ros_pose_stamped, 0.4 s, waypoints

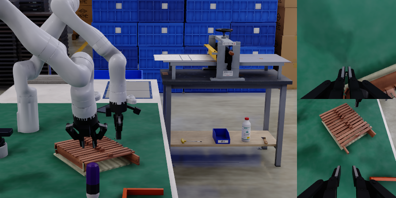R 415 -317 171, 0 50 -87, 100 0 0, 28. L 493 133 48, 0 0 -100, 14 -99 0, 6. Camera 585 -1731 669, 2 97 -24, 100 -2 0
right_pose: {position: {x: 0.4155, y: -0.3167, z: 0.1709}, orientation: {x: -0.683, y: -0.682, z: -0.183, w: 0.184}}
right_gripper: {position: 0.0281}
left_pose: {position: {x: 0.4927, y: 0.1329, z: 0.0479}, orientation: {x: 0.997, y: 0.072, z: -0.001, w: 0.000}}
left_gripper: {position: 0.0058}

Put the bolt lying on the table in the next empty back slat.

right_pose: {position: {x: 0.4155, y: -0.3168, z: 0.1709}, orientation: {x: -0.684, y: -0.683, z: -0.181, w: 0.183}}
left_pose: {position: {x: 0.4877, y: 0.1330, z: 0.0729}, orientation: {x: 0.999, y: 0.033, z: -0.024, w: 0.004}}
left_gripper: {position: 0.0004}
